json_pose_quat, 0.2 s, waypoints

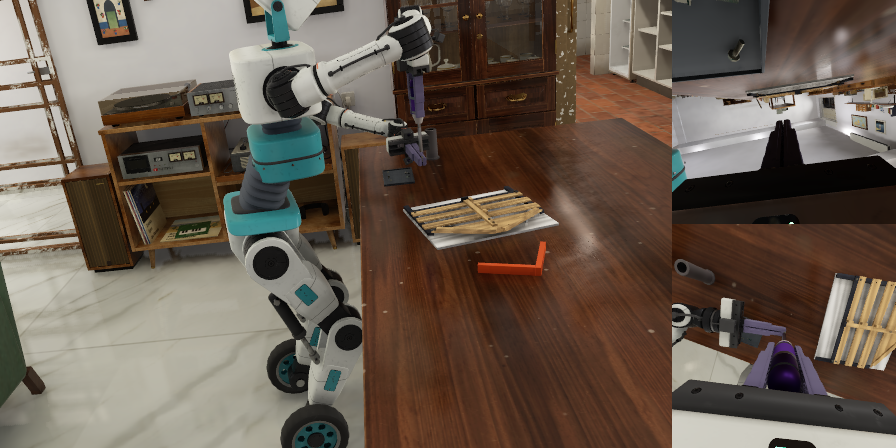R 428 -32 240, 0 2 -100, 1 -100 -2, 35. L 432 -20 89, -3 -99 -13, 100 -3 0, 2. Base. Camera -128 -1794 663, 14 92 -37, 97 -20 -13
{"right": {"position": [0.428, -0.032, 0.240], "rotation": [0.012, -1.000, -0.003, -0.001], "gripper": 0.035}, "left": {"position": [0.432, -0.020, 0.089], "rotation": [0.459, 0.540, 0.522, -0.474], "gripper": 0.002}, "base": [0.000, 0.000, 0.000]}

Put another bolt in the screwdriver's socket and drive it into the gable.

{"right": {"position": [0.427, -0.046, 0.237], "rotation": [0.067, -0.998, 0.000, -0.006], "gripper": 0.000}, "left": {"gripper": 0.000}}
